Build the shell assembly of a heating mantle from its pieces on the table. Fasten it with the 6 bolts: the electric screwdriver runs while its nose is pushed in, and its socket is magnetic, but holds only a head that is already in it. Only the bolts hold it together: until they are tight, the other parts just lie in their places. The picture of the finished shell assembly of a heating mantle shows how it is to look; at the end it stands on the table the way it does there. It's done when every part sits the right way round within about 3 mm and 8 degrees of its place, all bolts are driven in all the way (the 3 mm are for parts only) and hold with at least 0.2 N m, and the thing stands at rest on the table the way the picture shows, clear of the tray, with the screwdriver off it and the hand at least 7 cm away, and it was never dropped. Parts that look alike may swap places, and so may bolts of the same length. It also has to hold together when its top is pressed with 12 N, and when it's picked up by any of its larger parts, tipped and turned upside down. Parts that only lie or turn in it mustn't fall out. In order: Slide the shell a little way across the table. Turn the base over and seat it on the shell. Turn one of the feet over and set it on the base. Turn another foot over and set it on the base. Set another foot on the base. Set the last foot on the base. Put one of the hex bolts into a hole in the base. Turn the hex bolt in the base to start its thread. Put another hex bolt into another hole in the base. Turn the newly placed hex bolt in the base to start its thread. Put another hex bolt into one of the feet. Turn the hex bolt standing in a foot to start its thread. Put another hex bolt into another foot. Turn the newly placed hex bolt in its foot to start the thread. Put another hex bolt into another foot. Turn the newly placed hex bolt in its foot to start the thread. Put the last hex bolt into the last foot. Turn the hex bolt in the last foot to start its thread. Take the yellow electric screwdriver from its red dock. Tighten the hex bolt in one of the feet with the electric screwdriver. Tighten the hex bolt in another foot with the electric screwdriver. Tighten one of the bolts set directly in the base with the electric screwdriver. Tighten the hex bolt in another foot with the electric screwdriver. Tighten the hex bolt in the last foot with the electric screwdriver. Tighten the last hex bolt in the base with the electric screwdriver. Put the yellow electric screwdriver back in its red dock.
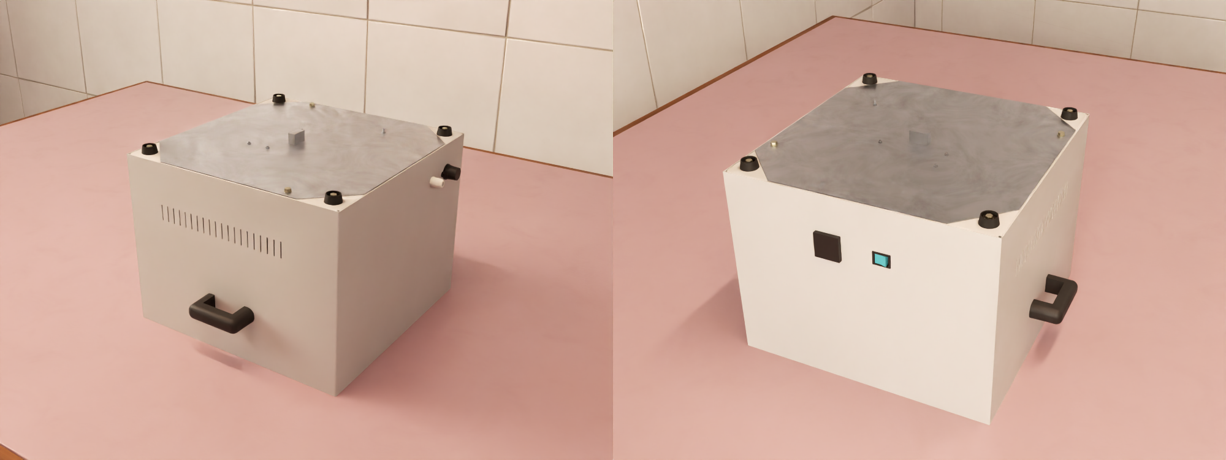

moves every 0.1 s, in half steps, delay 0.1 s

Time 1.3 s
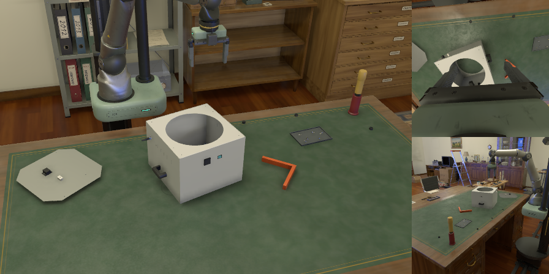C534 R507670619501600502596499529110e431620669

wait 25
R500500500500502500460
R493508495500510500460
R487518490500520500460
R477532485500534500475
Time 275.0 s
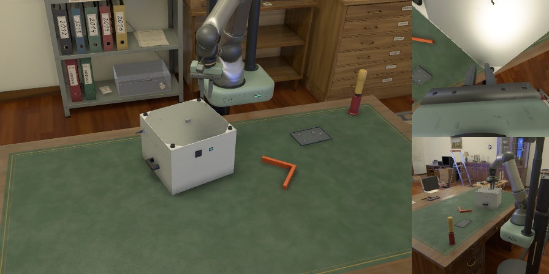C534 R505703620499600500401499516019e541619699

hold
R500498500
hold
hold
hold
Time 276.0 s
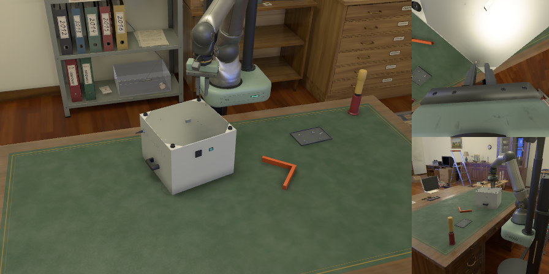C534 R499701619499600500401499516019e537619698

B500445501
B500443500
B499446500
B499453501
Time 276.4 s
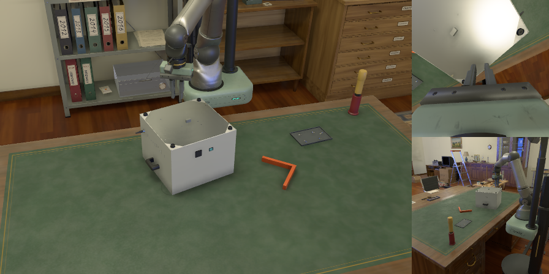C534 R473702611499600500401499516019e509619690

B500464501
B500478500
B500492500
hold
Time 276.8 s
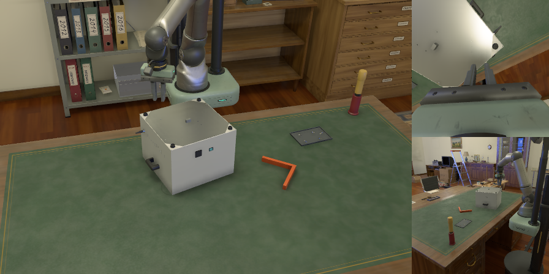C534 R462701608499600500401499516019e499619687

hold
hold
hold
hold
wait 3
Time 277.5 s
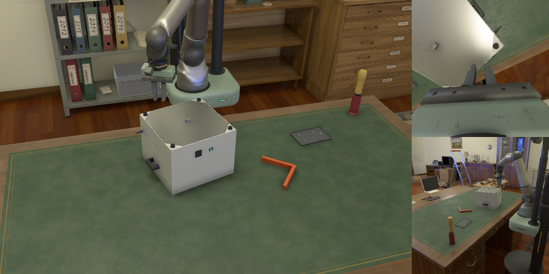C534 R463701608499600500401499516019e499619687

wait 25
R507500502500494500504
R518498506500484500500
R533496509500472500500
R550496510500458500497
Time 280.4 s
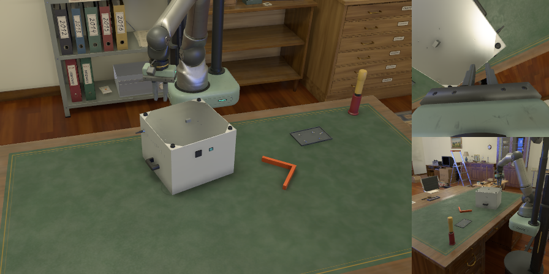C534 R465701608499600499401499510023e499618689

R562496516500446500500
R568496519500440500500
R569498518500440500500
R570498515500440500500
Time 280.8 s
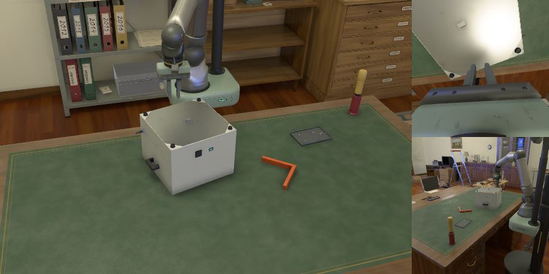C534 R478700611499600499404499472020e498616696

R570500515502438499500
R571504516502438499500
R569508518500438500500
R568508519500438500500
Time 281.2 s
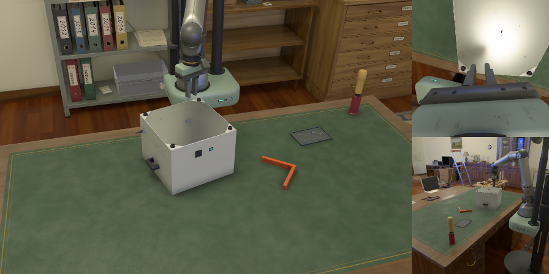C534 R493701615500600499428499431020e498614701

R567510517500440500500
R565512516500440500500
R565512516500438500500
R565514516502438499500
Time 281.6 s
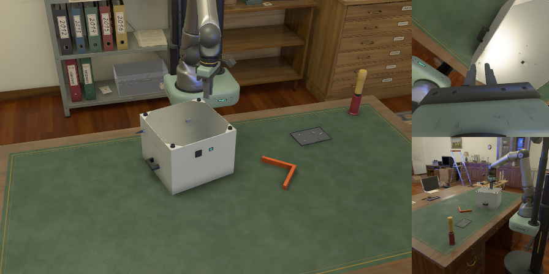C534 R508703618500600498468498405020e498614704

R565516516502440499500
R564518517500440500500
R564518517500438500500
R564520514500438500500
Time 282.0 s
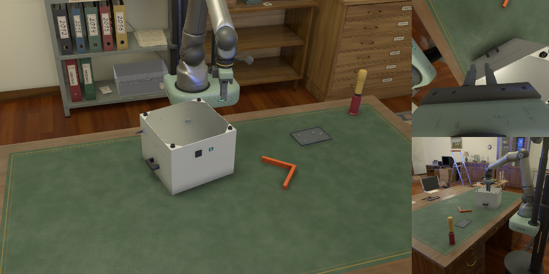C534 R525707622501600499521499402020e502614703

R564522514502440499500
R565524516502438499500
R562524516499438498500
R561524517499438498500
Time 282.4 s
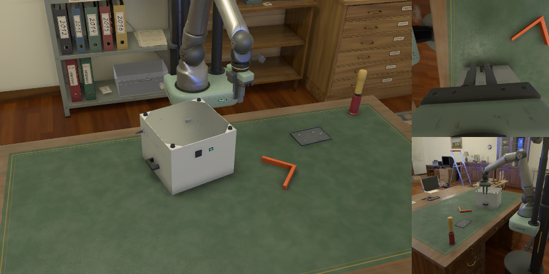C534 R539712626501600500564499423020e506615701

R561524517500440500500
R564528517500440500500
R564530517500438500500
R564530517500438500500
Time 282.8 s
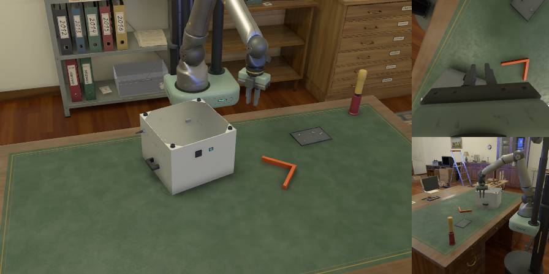C534 R552717629502600500589499455020e510617699

R564530517502438499500
R560530515502438499500
R558532514500440500500
R560532515500440500500
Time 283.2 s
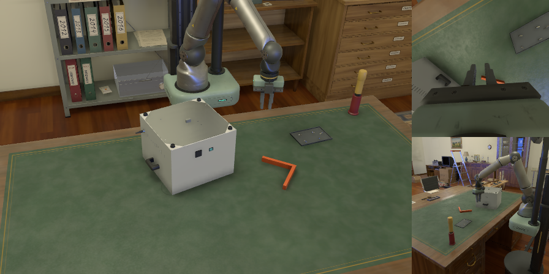C534 R566724633501600502600499502020e516620694

R560530515499438498500
R557532515499438498500
R558532517500440500500
R558532517500438500500
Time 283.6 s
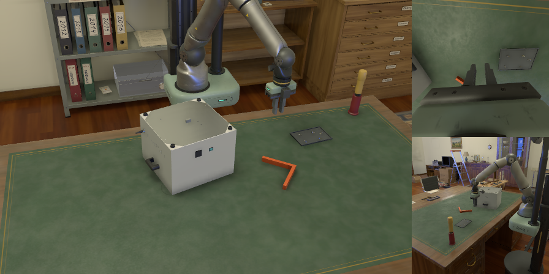C534 R579731637501600502588498548020e523624689

R559532518500438500500
R562534519500440500500
R562534519502440499500
R561532517502438499500e537530482
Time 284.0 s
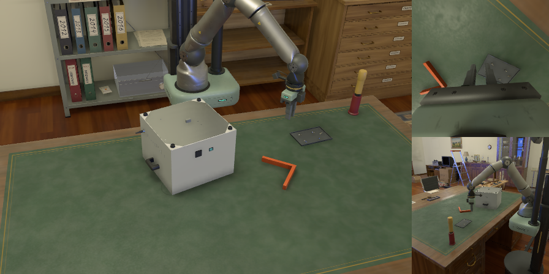C534 R592738641500600502556499583020e530630684

R560534515499438498500
R561538517499438498500
R557536515500442500500
R553532513500444500500
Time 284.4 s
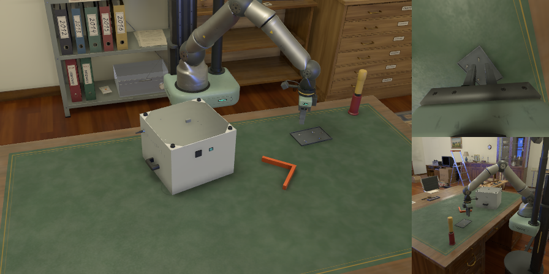C534 R605746644499600502511498599020e539637679

R544526513500454500500
R530520508500468500500
R516512507499482498500
hold
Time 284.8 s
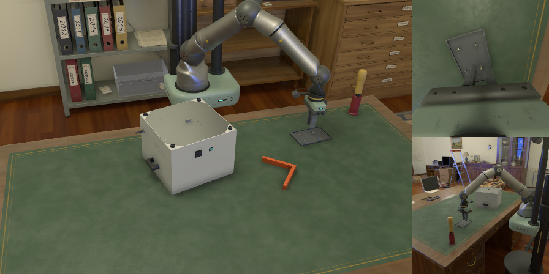C534 R615752647498600502477498597020e545645675

hold
hold
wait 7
R502500499
hold
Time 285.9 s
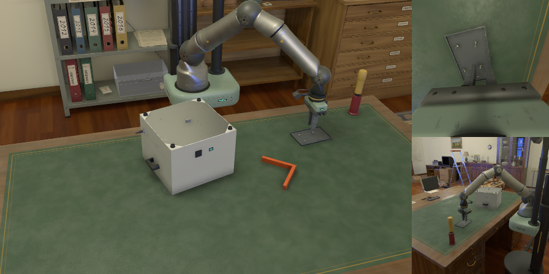C534 R615752647499600501474498597020e545645675

hold
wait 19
R500502500500500500492
R501514502500504500500
R501524502500508500500
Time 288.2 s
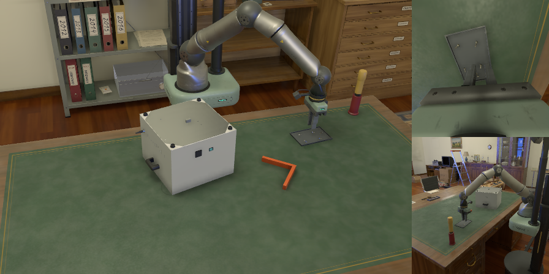C534 R616752647499600501474498597018e545645675

R503528500500508500500
R503526500500506500500
R503522500
R500516500
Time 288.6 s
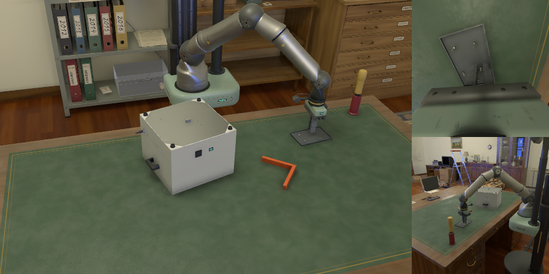C534 R616758648499600502479498598012e548648675

R500510500
R500506500
R500504500
hold
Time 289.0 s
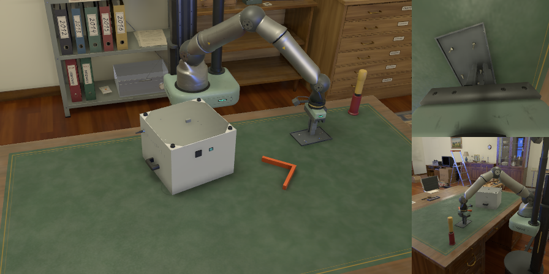C534 R616761647499600501480498598012e549649674

hold
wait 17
R500500500500500500488
hold
hold
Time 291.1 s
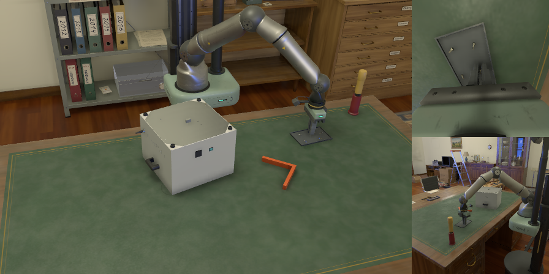C534 R616761647499600501479498598006e549649674

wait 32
R497492500
R497478500501502502500
R484464493501512502500
R463452484501526504500
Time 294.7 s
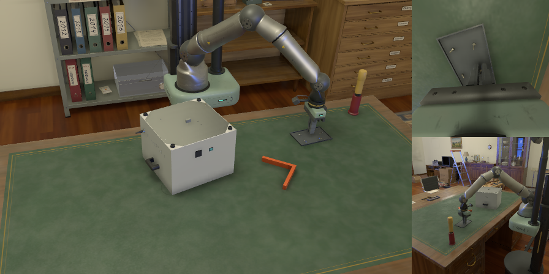C534 R616759647498600502480498598006e548648675

R445444475501540507500
R435440468502550509500
R427442465503554510500
R424444462505556512500
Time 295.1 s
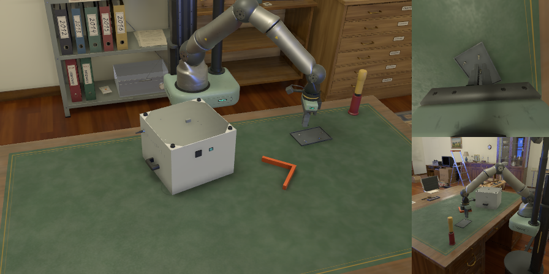C534 R605747642495600503509497600006e541640677

R423448460505556512500
R421450459506556511500
R420450460508556509500
R420450463509554511500
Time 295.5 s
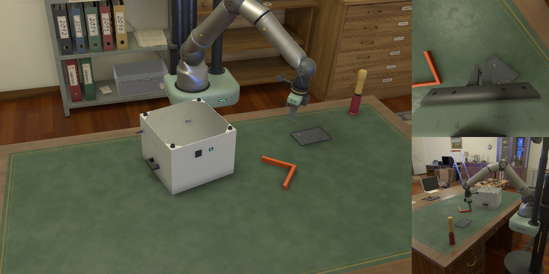C534 R588735634490599510550496587006e532633678

R419450466510554509500
R422452463511554507500
R423454460511554507500
R421456459514554507500
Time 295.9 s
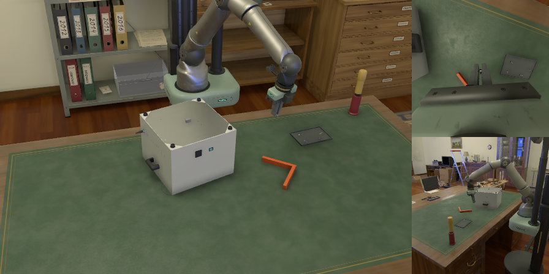C534 R570724625491597522581495558006e524630677

R421458459514552504500
R420458457514552504500
R419460458515552503500
R417464460516552500500
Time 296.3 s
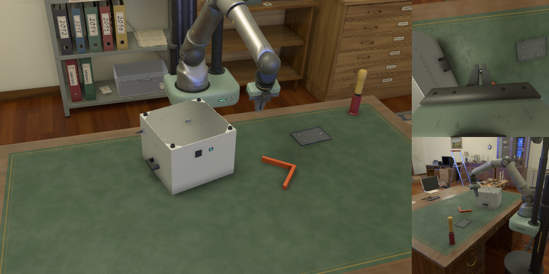C534 R551713615500593536599494515006e515629672

R418466461516552497500
R420468460516550497500
R420470457517550496500
R417470457518550493500
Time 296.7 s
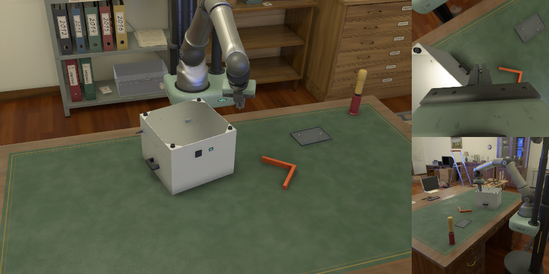C534 R535706607515589543598493479006e508630668

R417472457516548492500
R419474458517548489500
R419478458515550487500
R416480455516548484500
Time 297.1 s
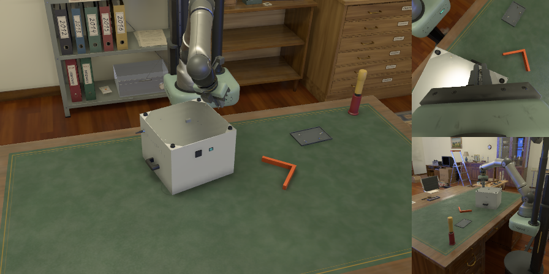C534 R516699597538581544582493444006e498634661

R415486457514548483500
R415492457515548480500
R415494457513546479500
R412496454511546475500
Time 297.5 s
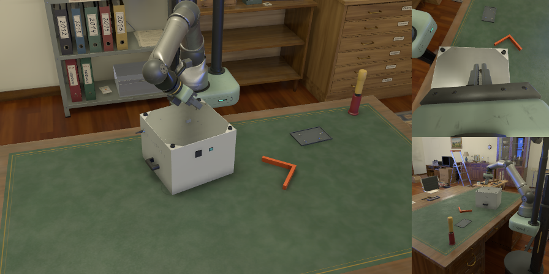C534 R497696587563570534555492417006e484640654

R413502455510546471500
R413508455508544470500e414542488
R415516451506542466500
R416522453502540465500e411552496
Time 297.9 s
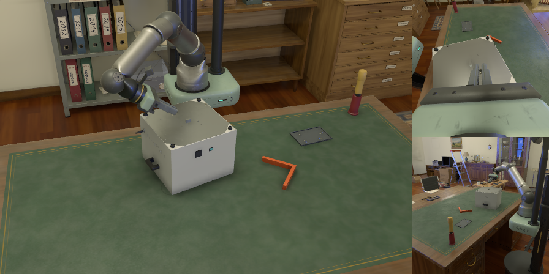C534 R475697576586550511517491402006e462652649

R425530453500536466500
R430532459499530467500
R448530468498522473500
R464520478496516480500
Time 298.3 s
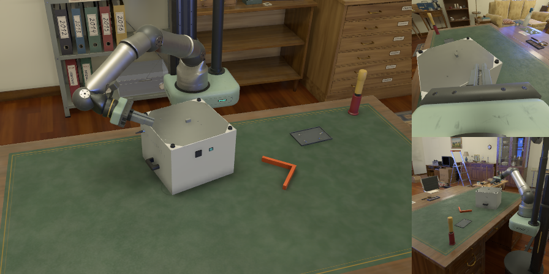C534 R459702567595529490492491401006e450662648

R483510488498508488500
R495504497
hold
hold
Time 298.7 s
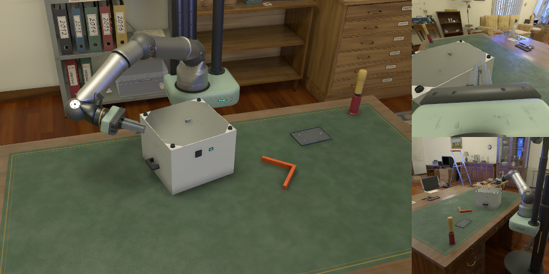C534 R454705564597519483484491402006e445668648

hold
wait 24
R507502499
R520502496
R537502495
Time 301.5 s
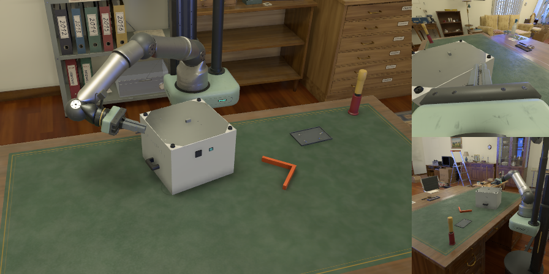C534 R456705564597519483484491402006e446667648

R550502492499500498500
R558504491
R558504491
R547506494
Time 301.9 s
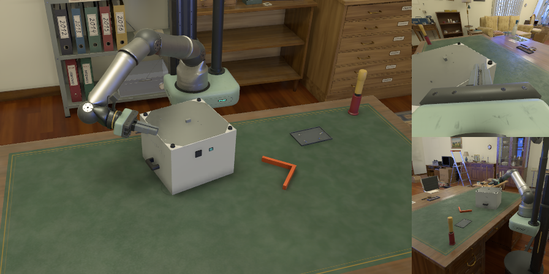C534 R467706563597518483484491402006e450664647

R529514497
R514514498
R504506499499500498500
R500502500
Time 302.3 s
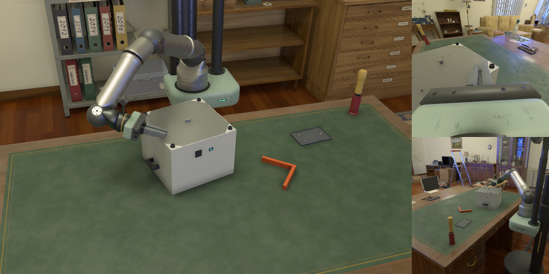C534 R472708562597518483484490402006e453662647

hold
hold
Re482498510
hold
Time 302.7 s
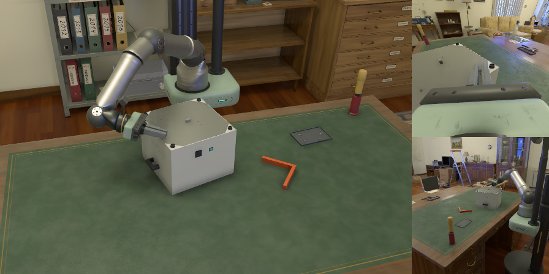C534 R473709562597518483484490402006e453662647

hold
hold
hold
hold
hold
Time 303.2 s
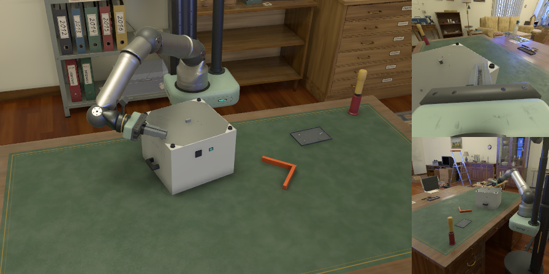C534 R472709562597518483484490402006e451662648

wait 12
R500500500502500499500
R500500500503502495500
R500500500502502493500
R500500500502500493500
R502502499
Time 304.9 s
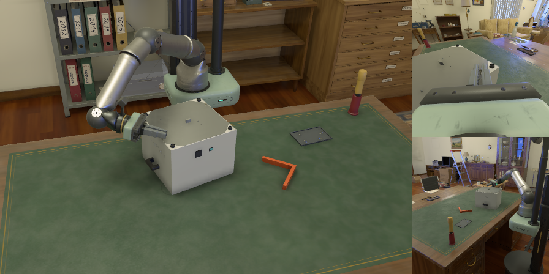C534 R472709562597514482483493402006e450663647

R500506500500500497500
R500506500
R500506500
R500504500
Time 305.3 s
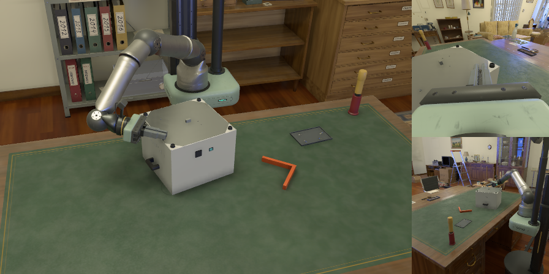C534 R472710562598512482483493402006e449664647

hold
hold
hold
Re488500507
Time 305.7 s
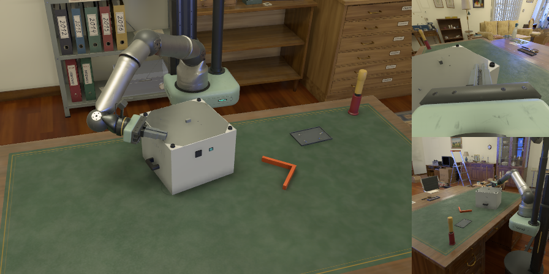C534 R472710562598512482483493402006e449664647

hold
R500500500500500503500
R503500497499500506500
R502500499498500507500
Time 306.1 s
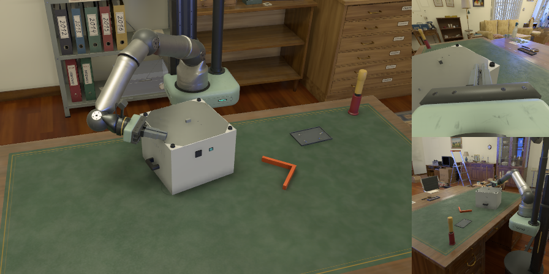C534 R472710562597514482483493402006e448664648

R502500499498500507500
R502502499
R502504499
R500506500
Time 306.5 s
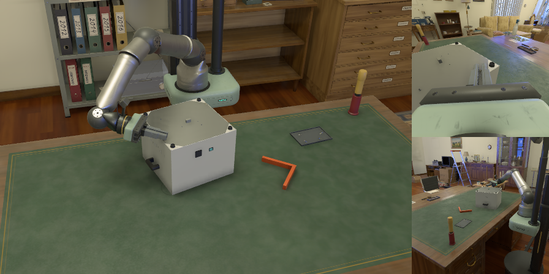C534 R473710562597517482484491402006e449663648

hold
hold
hold
Re494498505
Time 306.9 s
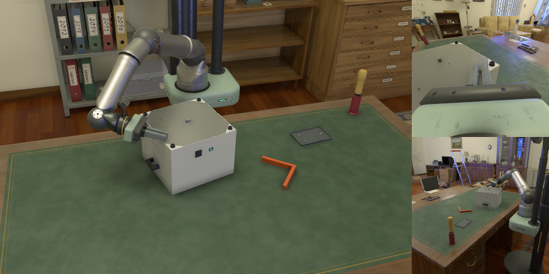C534 R473711562597517482484491402006e449663648

R500500500501502502514
R500500500500500500507
R502500499500500500500
hold
